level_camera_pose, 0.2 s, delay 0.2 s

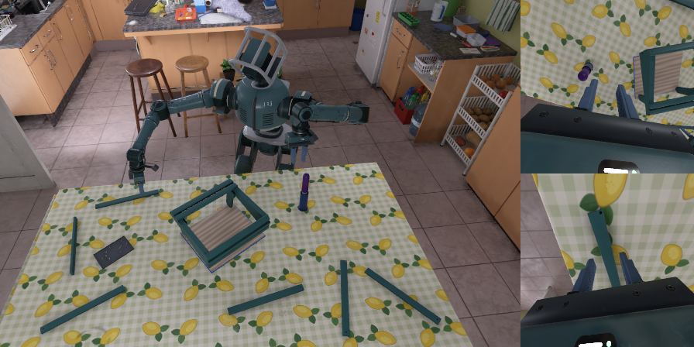R -616 1221 1171, -11 99 -4, 31 0 -95, 44. L 141 931 1043, -2 98 -19, -95 -8 -29, 34. Base. Camera 1283, -1 70 72, 100 2 0
R346805543489599496531500405044 L535733511498598481405492471034 B500500500

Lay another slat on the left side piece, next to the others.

R328812537462592487532500405044
